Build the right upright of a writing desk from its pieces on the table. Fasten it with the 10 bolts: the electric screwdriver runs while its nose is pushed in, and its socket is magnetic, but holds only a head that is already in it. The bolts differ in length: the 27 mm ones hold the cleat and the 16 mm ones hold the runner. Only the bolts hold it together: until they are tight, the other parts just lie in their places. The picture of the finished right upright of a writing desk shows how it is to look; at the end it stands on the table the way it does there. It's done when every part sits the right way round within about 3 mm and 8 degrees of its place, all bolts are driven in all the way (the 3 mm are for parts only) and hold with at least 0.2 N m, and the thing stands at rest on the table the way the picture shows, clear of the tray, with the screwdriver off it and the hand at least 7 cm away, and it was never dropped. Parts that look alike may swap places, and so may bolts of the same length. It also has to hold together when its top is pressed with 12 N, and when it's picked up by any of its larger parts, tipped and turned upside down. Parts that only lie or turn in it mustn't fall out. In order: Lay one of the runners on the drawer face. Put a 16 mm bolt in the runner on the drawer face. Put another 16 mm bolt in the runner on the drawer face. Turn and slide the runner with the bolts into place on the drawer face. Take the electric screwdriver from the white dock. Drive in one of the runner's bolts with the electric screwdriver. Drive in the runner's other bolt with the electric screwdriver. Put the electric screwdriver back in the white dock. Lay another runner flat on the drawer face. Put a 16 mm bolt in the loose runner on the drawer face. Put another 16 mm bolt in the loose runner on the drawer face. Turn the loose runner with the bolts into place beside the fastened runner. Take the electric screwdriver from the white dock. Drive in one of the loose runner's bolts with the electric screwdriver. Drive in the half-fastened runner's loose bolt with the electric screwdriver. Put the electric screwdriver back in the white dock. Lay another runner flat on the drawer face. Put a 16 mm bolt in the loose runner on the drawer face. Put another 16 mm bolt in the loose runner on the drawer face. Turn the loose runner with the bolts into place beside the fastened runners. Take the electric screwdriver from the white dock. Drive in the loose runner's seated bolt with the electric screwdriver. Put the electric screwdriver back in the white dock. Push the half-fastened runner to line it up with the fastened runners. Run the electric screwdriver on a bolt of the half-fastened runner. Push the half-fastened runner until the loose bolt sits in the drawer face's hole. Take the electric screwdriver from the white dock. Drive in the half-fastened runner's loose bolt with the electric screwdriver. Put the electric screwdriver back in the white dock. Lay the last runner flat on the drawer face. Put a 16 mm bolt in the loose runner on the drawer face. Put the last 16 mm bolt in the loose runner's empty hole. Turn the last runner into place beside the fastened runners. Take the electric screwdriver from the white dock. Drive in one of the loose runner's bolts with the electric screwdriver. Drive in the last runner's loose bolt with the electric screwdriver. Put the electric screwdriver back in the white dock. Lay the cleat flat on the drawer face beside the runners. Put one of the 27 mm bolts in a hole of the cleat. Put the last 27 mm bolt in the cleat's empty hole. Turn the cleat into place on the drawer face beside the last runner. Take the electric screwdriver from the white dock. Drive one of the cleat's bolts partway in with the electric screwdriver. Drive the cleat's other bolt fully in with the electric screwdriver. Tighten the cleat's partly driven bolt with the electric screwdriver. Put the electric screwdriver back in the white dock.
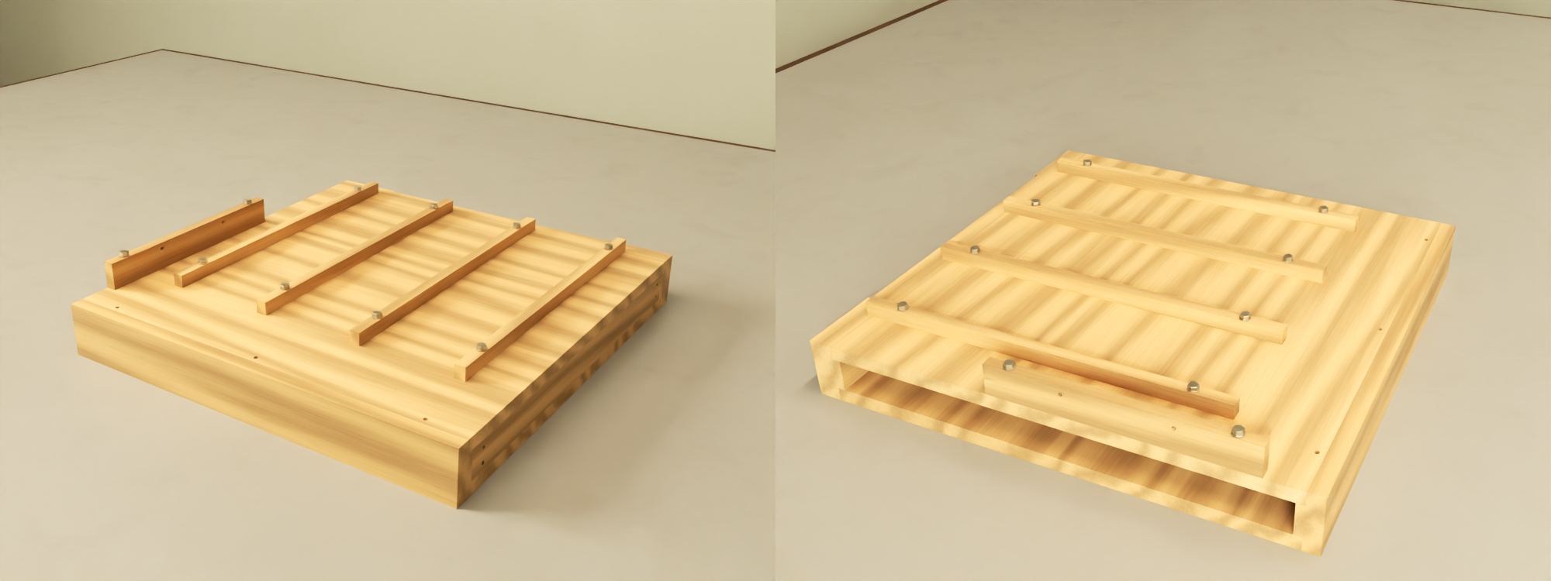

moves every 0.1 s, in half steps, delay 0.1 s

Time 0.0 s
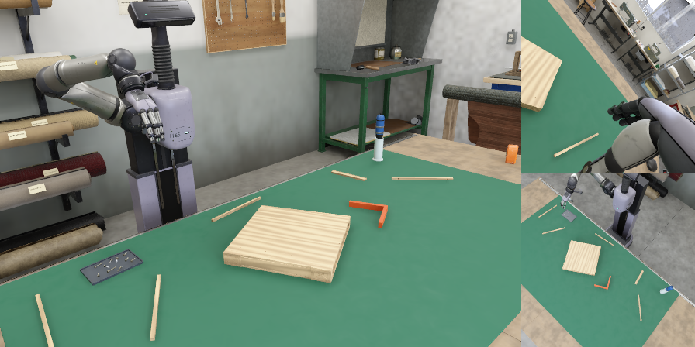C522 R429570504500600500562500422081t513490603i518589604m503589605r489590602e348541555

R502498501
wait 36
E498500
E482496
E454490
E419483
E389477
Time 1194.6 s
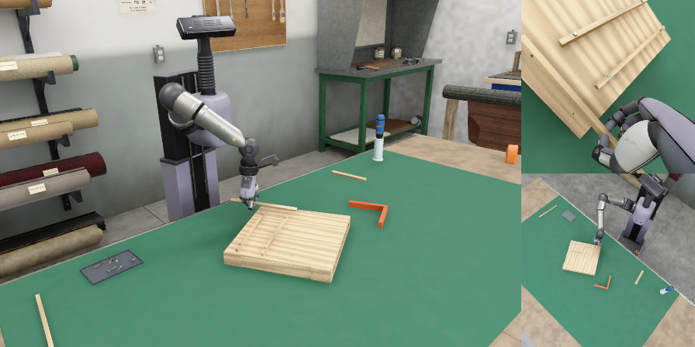C522 R490652564517587547468550419000t515531590i516548591m505537553r491536547e428561579

R498502499545500481500e461560476
R498502499546500482500
R498502499546500482500
R498502499545500484500
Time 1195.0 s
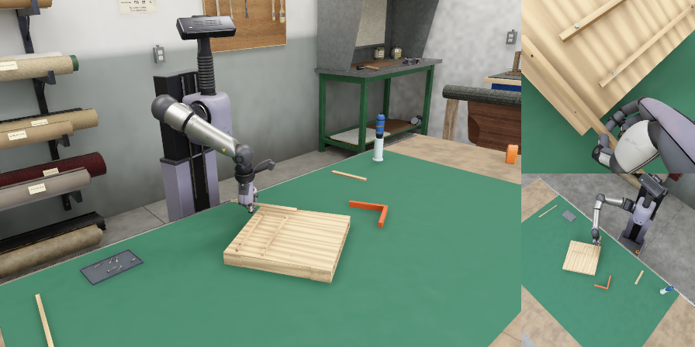C522 R491653565525570566474571434000t515531590i516548591m505537553r491536547e422570575

R500502500544500483500
R500502500544500483500
R500502500545500481500
R500502500545500481500
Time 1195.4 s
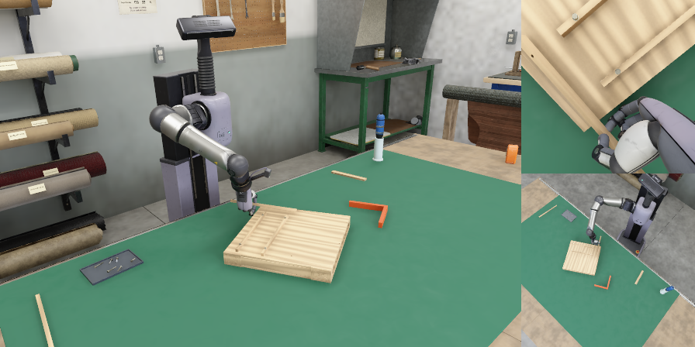C522 R491652565530550581481587454000t515531590i516548591m505537553r491536547e420578573

R499502502544500483500
R499502502541500484500
R501502503532500488500
hold
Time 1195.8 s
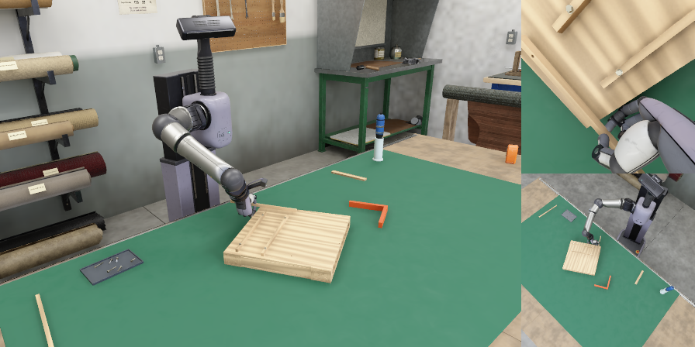C522 R491652565534526591490597476000t515531590i516548591m505537553r491536547e422584572

hold
hold
hold
hold
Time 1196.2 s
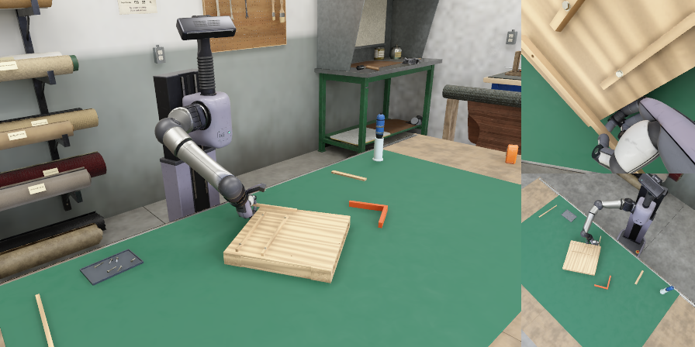C522 R491652565534517592493599484000t515531590i516548591m505537553r491536547e424587571

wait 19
R500502500
R500506500
R499508502500502500500
R499510502
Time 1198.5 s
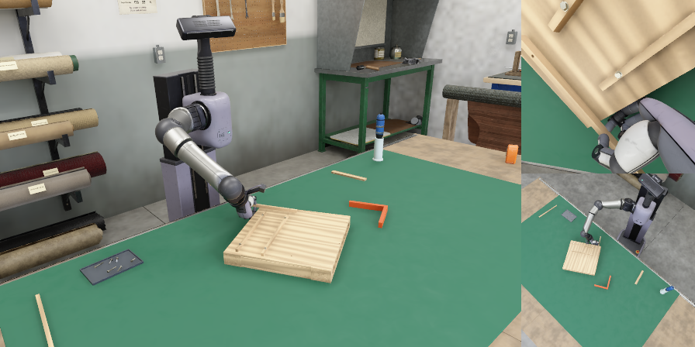C522 R491653565534517592493598484000t515531590i516548591m505537553r491536547e424587571

hold
R499504502
hold
Ri501495497
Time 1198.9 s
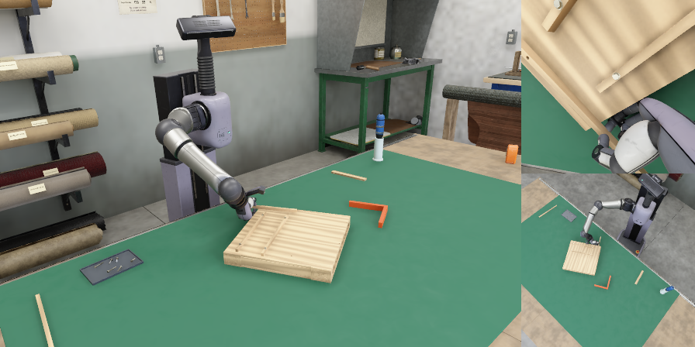C522 R491654565535517592493599484000t515531590i516548591m505537553r491536547e424588571

hold
hold
hold
hold
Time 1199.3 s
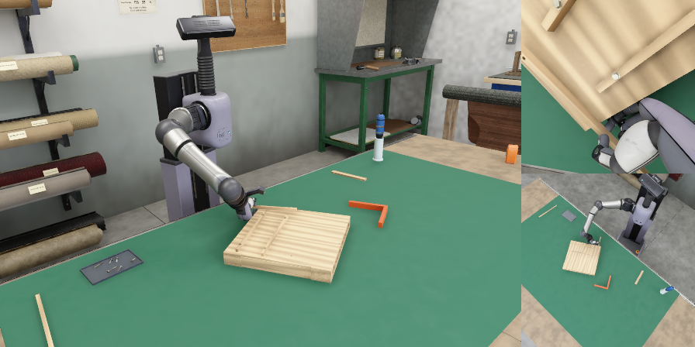C522 R491654565535517592493599484000t515531590i516548591m505537553r491536547e424588571

hold
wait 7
Rt501504499i500495498
Rt501503499i500496498
Rm500500501r500500501
